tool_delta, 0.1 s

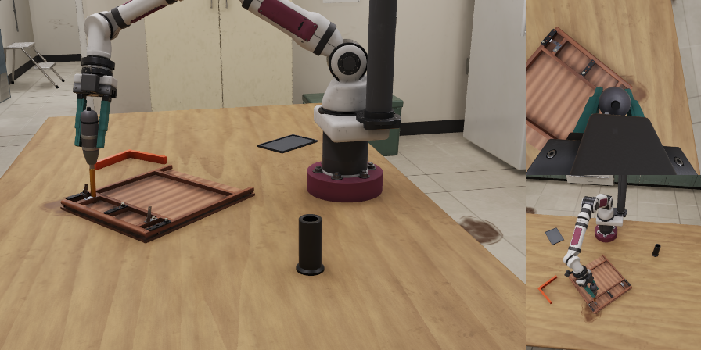R -368 348 1245, -10 92 -39, -99 -6 12, 36. Camera 1254, -1 33 95, 100 2 0

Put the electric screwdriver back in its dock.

R500489502494500497464
